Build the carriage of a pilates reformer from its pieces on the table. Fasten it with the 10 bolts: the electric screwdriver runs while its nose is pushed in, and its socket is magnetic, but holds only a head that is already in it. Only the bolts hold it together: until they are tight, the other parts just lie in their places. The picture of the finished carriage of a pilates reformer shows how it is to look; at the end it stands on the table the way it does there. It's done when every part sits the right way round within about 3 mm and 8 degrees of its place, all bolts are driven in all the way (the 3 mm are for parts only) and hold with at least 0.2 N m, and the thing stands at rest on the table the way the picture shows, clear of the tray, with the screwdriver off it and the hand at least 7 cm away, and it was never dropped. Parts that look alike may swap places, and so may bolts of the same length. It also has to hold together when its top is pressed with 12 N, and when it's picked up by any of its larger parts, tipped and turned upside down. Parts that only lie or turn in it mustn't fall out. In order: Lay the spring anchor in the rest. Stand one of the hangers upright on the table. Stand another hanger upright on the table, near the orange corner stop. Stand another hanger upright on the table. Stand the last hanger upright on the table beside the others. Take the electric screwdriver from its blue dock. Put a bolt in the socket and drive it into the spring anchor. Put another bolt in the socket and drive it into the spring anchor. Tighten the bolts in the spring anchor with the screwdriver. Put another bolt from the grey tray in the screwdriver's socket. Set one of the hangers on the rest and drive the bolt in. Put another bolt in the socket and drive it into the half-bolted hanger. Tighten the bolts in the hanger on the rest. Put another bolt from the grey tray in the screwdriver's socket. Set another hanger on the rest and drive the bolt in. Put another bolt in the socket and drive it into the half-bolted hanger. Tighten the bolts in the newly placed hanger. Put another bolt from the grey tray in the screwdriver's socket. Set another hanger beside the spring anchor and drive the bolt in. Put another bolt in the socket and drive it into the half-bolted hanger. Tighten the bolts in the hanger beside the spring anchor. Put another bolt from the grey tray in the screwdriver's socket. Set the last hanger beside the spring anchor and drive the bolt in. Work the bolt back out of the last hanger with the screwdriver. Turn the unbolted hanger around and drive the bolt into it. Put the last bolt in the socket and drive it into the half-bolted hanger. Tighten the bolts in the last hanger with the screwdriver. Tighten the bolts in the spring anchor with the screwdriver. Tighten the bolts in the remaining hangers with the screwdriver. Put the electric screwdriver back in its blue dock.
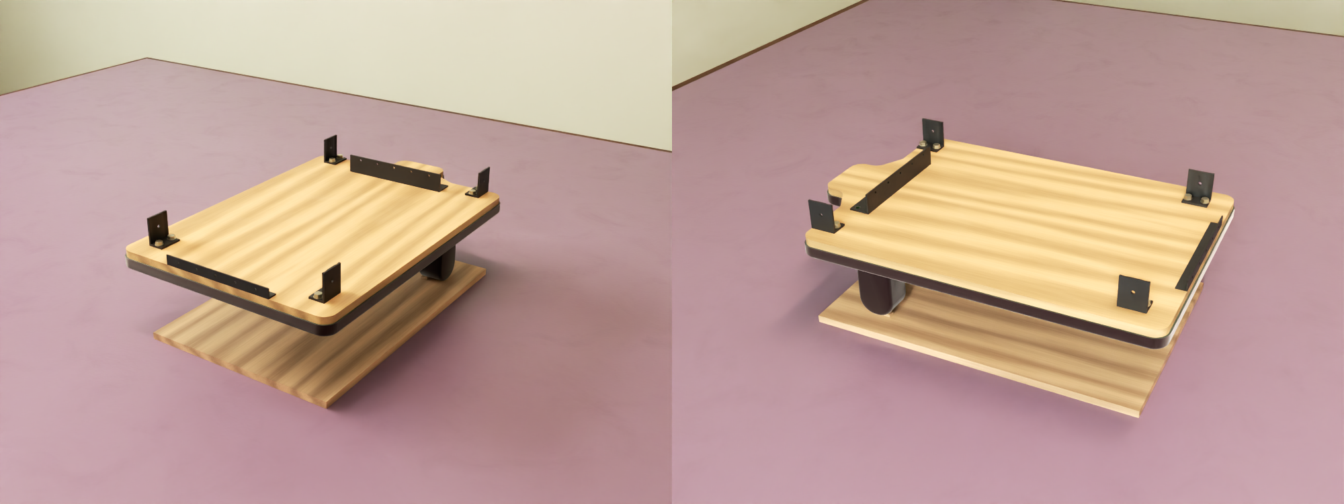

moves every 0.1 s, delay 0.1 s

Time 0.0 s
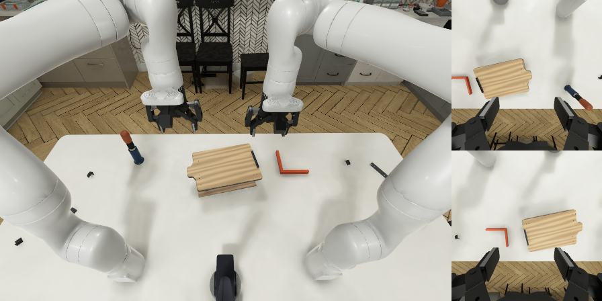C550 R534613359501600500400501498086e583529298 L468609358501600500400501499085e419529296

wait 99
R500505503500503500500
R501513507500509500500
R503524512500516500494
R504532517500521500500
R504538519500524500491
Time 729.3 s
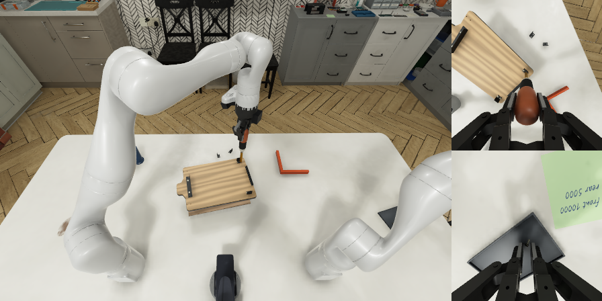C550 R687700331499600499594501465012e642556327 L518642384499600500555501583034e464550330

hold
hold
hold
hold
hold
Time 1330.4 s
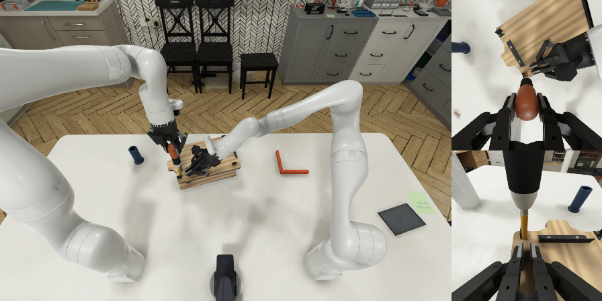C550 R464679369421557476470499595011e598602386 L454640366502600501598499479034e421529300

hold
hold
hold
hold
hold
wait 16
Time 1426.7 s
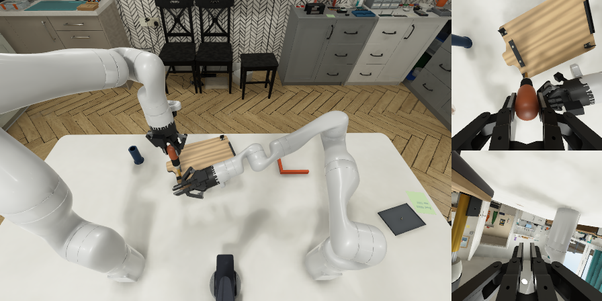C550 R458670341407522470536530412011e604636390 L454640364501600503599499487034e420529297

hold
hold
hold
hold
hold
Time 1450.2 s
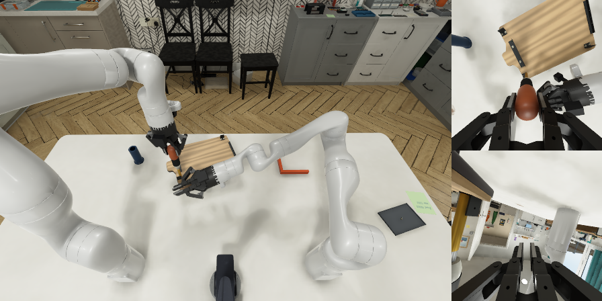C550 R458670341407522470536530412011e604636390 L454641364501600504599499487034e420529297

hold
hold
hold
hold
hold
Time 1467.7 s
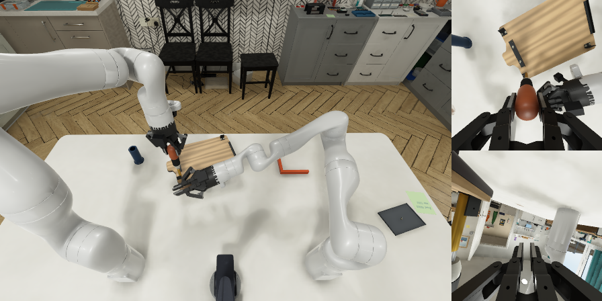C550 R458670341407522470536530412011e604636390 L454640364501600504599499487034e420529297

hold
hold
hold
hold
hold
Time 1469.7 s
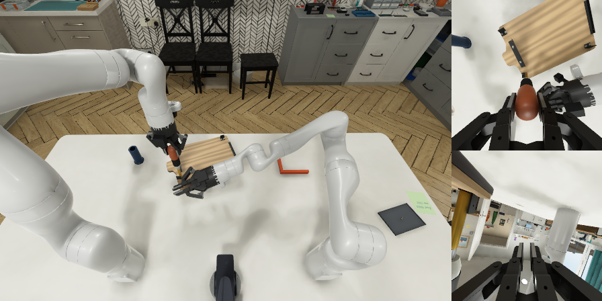C550 R458670341407522470536530412011e604636390 L454641365501600503599499487034e421529298

hold
hold
hold
hold
hold
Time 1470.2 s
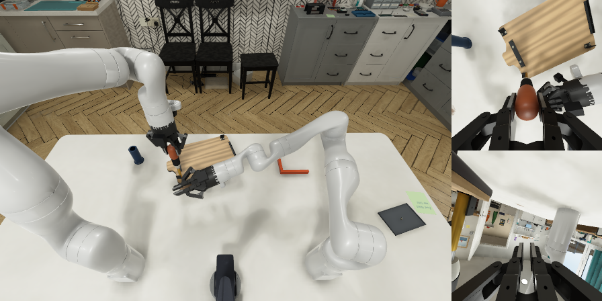C550 R458670341407522470536530412011e604636390 L454641365501600503599499487034e421529297

hold
hold
hold
hold
hold
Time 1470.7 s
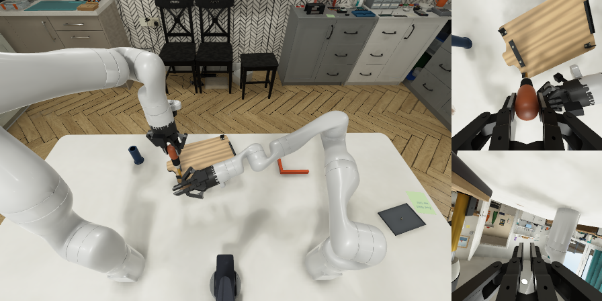C550 R458670341407522470536530412011e604636390 L454640365501600503599499487034e421529297

hold
hold
hold
hold
hold
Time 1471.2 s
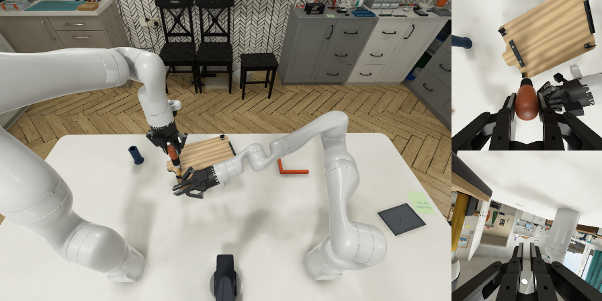C550 R458670341407522470536530412011e604636390 L454640365501600503599499487034e421529297

hold
hold
hold
hold
hold
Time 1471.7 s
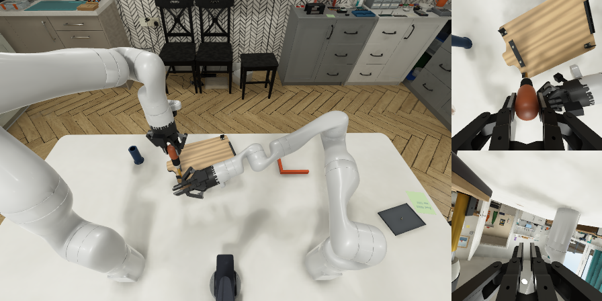C550 R458670341407522470536530412011e604636390 L454640365501600504599499487034e421529297

hold
hold
hold
hold
hold
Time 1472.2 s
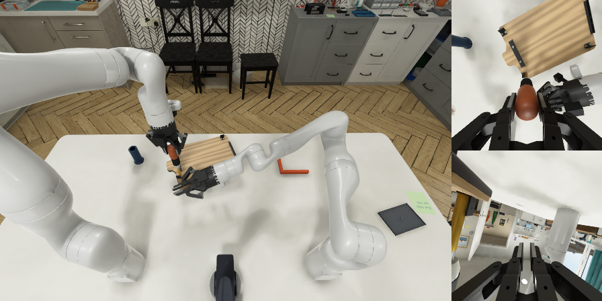C550 R458670341407522470536530412011e604636390 L454640365501600503599499487034e421529297

hold
hold
hold
hold
hold
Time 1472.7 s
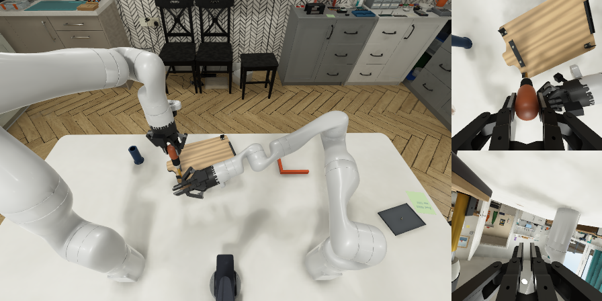C550 R458670341407522470536530412011e604636390 L454640365501600504599499487034e421529297

hold
hold
hold
hold
hold
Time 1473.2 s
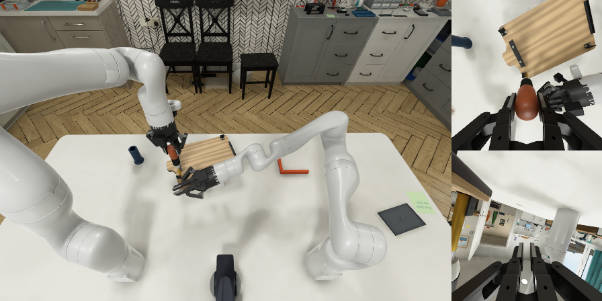C550 R458670341407522470536530412011e604636390 L454640365501600504599499487034e421529297

hold
hold
hold
hold
hold
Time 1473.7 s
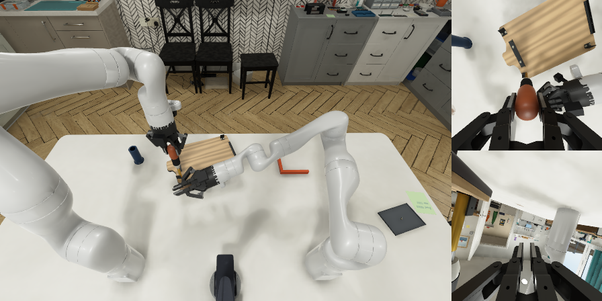C550 R458670341407522470536530412011e604636390 L454640365501600504599499487034e421529297

hold
hold
hold
hold
hold
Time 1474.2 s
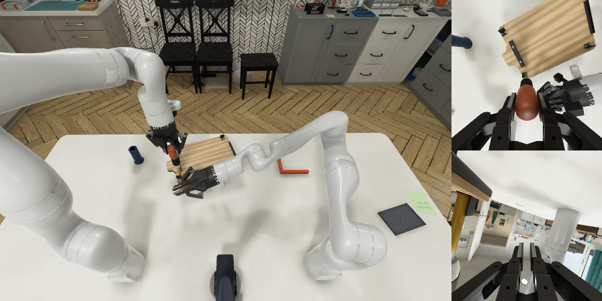C550 R458670341407522470536530412011e604636390 L454640365501600504599499487034e421529297

hold
hold
hold
hold
hold
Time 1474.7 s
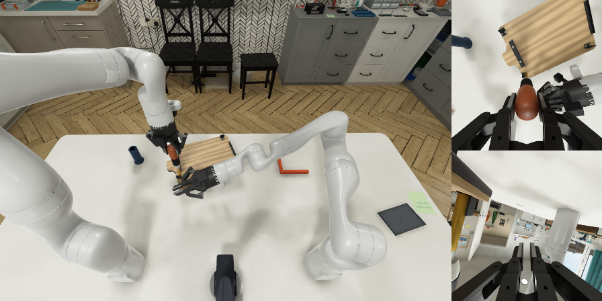C550 R458670341407522470536530412011e604636390 L454640365501600504599499487034e421529297

hold
hold
hold
hold
hold
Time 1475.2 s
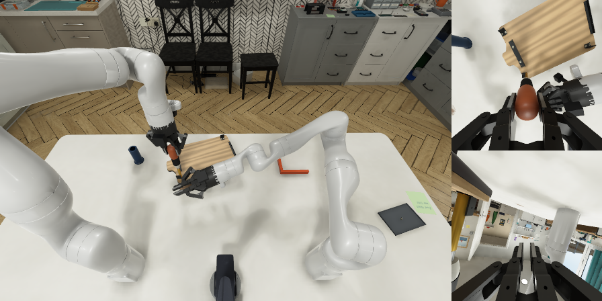C550 R458670341407522470536530412011e604636390 L454640365501600504599499487034e421529297

hold
hold
hold
hold
hold
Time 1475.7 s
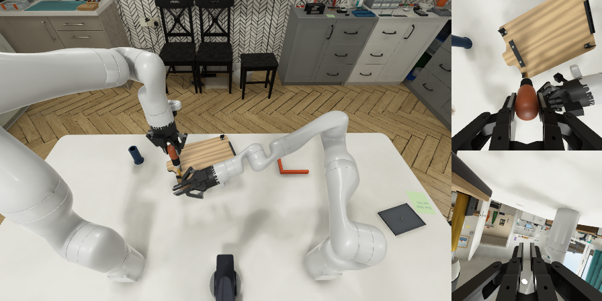C550 R458670341407522470536530412011e604636390 L454640365501600504599499487034e421529297

hold
hold
hold
hold
hold
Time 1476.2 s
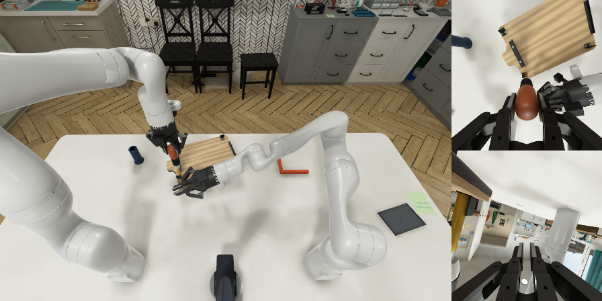C550 R458670341407522470536530412011e604636390 L454640365501600504599499487034e421529297

hold
hold
hold
hold
hold
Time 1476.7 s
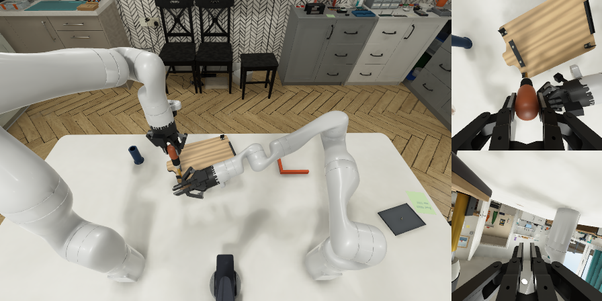C550 R458670341407522470536530412011e604636390 L454640365501600504599499487034e421529297

hold
hold
hold
hold
hold
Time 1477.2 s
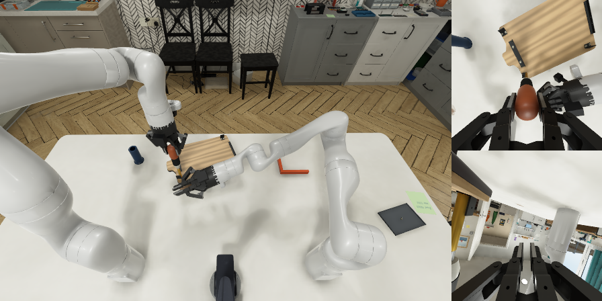C550 R458670341407522470536530412011e604636390 L454640365501600504599499487034e421529297

hold
hold
hold
hold
hold
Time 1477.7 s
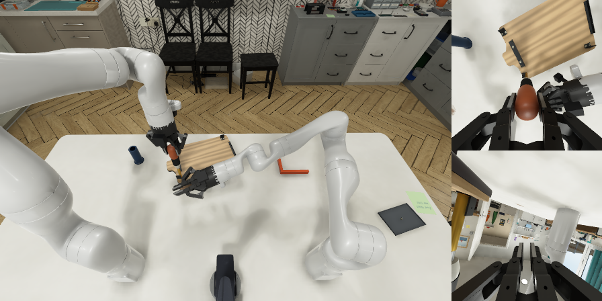C550 R458670341407522470536530412011e604636390 L454640365501600504599499487034e421529297

hold
hold
hold
hold
hold
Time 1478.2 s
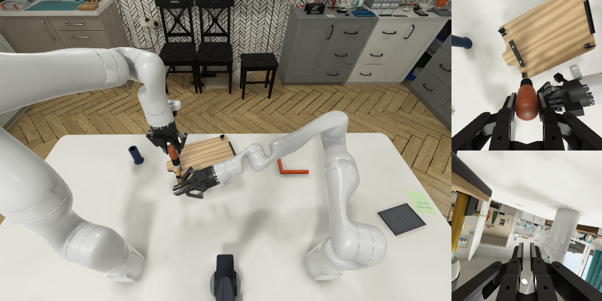C550 R458670341407522470536530412011e604636390 L454640365501600504599499487034e421529297

hold
hold
hold
hold
hold
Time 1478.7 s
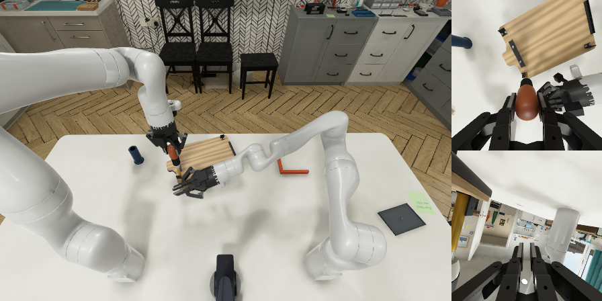C550 R458670341407522470536530412011e604636390 L454640365501600504599499487034e421529297

hold
hold
hold
hold
hold
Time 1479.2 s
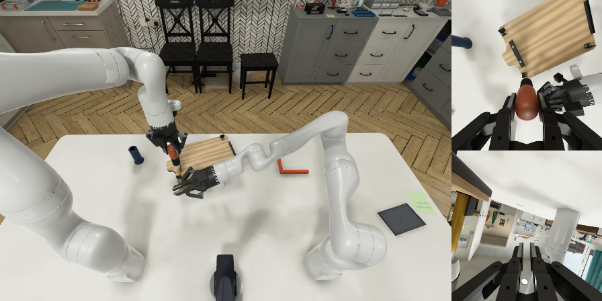C550 R458670341407522470536530412011e604636390 L454640365501600504599499487034e421529297

hold
hold
hold
hold
hold
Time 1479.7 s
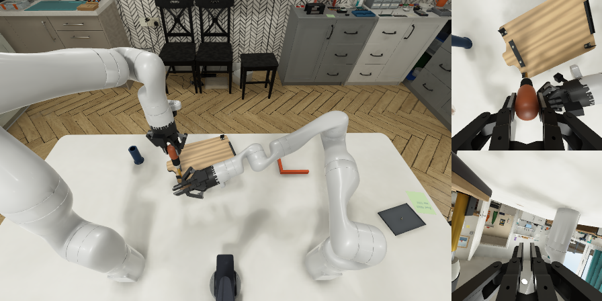C550 R458670341407522470536530412011e604636390 L454640365501600504599499487034e421529297

hold
hold
hold
hold
hold
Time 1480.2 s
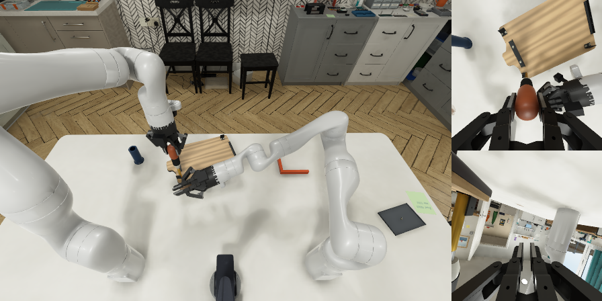C550 R458670341407522470536530412011e604636390 L454640365501600504599499487034e421529297

hold
hold
hold
hold
L499498501500500498500
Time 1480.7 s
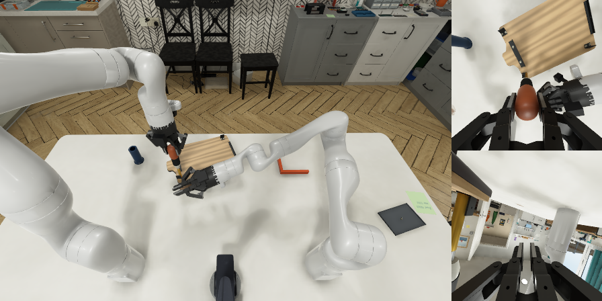C550 R458670341407522470536530412011e604636390 L454640365501600504599499487034e421529297

L497498501500500497500
L495498501500500496500
L494498501500500495500
L494498502500499495500
L496499501501499494500
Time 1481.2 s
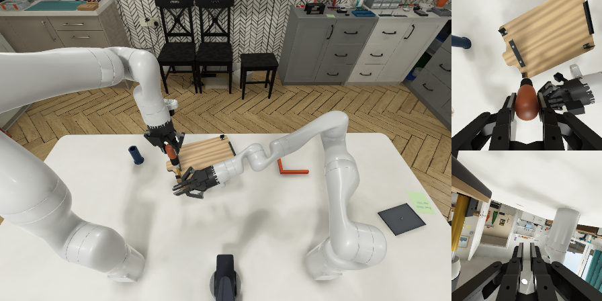C550 R458670341407522470536530412011e604636390 L452640365504600503599496487034e420529296

L495500501501500494500
L495500502500500494500
L495501502499500495500
L496502501500500496500
L496502501500499495500
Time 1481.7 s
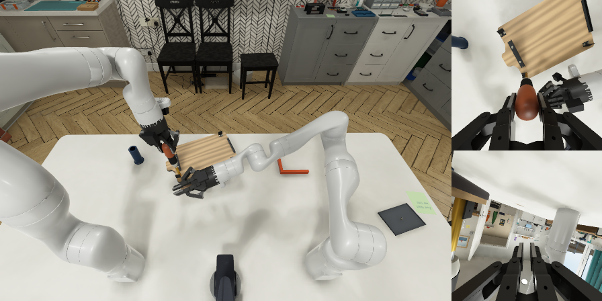C550 R458670341407522470536530412011e604636390 L450640366510599503599490487034e419529295

L496502501500499495500
L498502501
L499502500500500497500
L501501501500500499500
L505501500501500501500
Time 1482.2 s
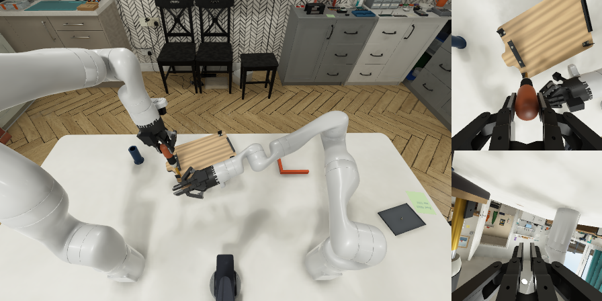C550 R458670341407522470536530412011e604636390 L448640366514599502598487487034e419529294

L508501500501500502500
L508500501501500502500
L507499501502500502500
L507499500502500502500
L507498500502500502500
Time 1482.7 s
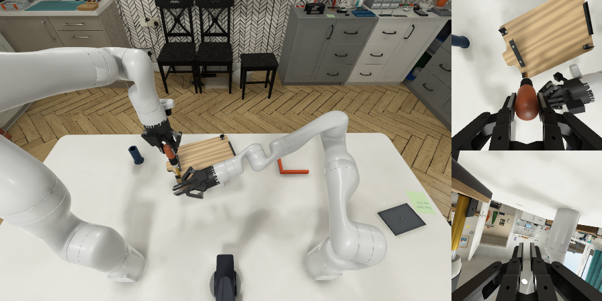C550 R458670341407522470536530412011e604636390 L451640365507600502599493487034e420529296

L508498501502500502500
L506498501502500501500
L504498501
hold
hold
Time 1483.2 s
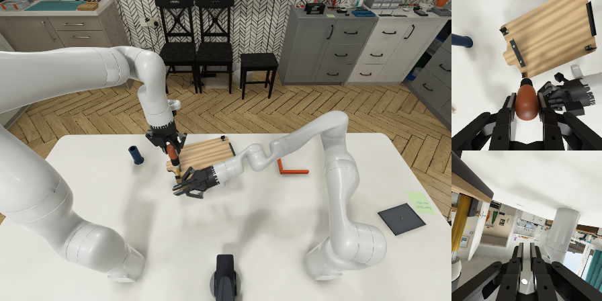C550 R458670341407522470536530412011e604636390 L454640365501600503599500488034e421529298

hold
hold
hold
hold
hold
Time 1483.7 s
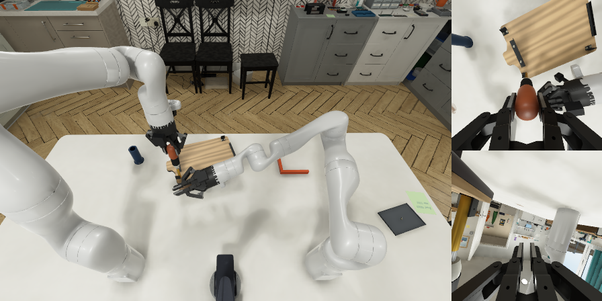C550 R458670341407522470536530412011e604636390 L454640365501600503599500488034e421529298

hold
hold
hold
hold
hold
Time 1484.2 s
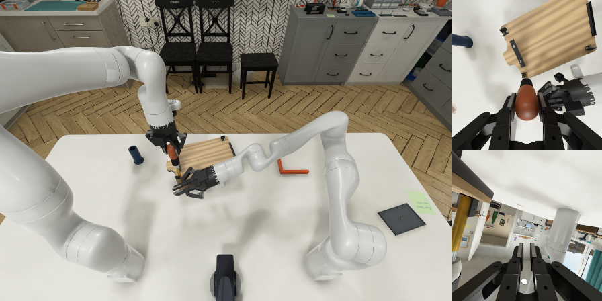C550 R458670341407522470536530412011e604636390 L454640365501600503599500488034e421529298

hold
hold
hold
hold
hold
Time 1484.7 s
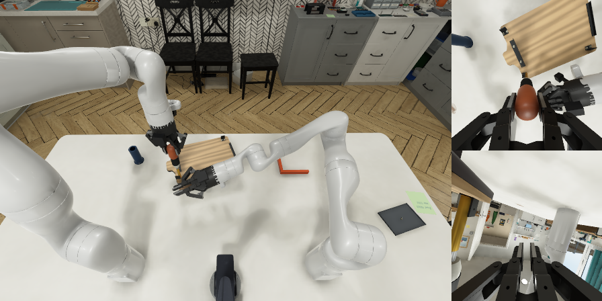C550 R458670341407522470536530412011e604636390 L454640365501600503599500488034e421529298

hold
hold
hold
hold
hold
